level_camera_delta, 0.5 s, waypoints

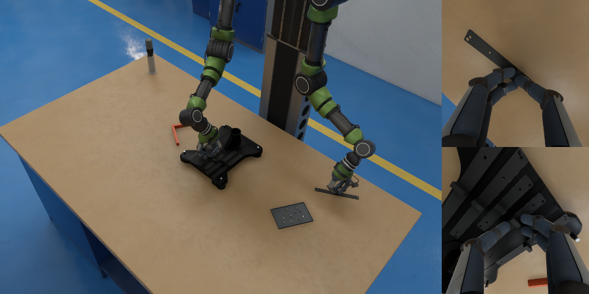R -32 1276 1215, 1 100 -2, -99 0 -15, 18, tips 0 -18 145, 12 17 146, -12 17 147. L 510 1312 1048, 1 100 0, -93 1 -37, 0, tips 0 8 145, 12 -9 147, -12 -1 144. Base. Camera 1330, 1 71 70, 100 -2 0

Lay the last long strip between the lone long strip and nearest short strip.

R499485500500500500501t500499501i500500501m500500500 L484476482500507501500t500490495i500513495m500503499 B500500500
